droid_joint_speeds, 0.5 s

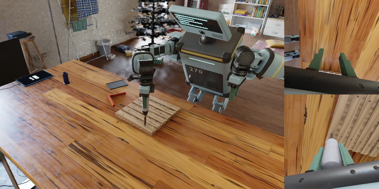R joints 126 11 -80 56 -92 101 107, 641 -91 181, -1 1 -100, -88 -48 0, 37. L joints 142 58 -83 115 -69 106 -32, 432 279 267, -1 0 -100, 100 -4 -1, 41. Torso joints 333. Base. Camera 1400 457 818, -68 -51 -53, -60 80 1

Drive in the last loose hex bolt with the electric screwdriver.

[-0.02, 0.02, 0.00, 0.03, -0.01, -0.02, 0.01, 0.75, 0.00, 0.00, 0.00, 0.00, 0.00, 0.00, 0.00, 0.62, 0.000, 0.000, 0.000, 0.000]
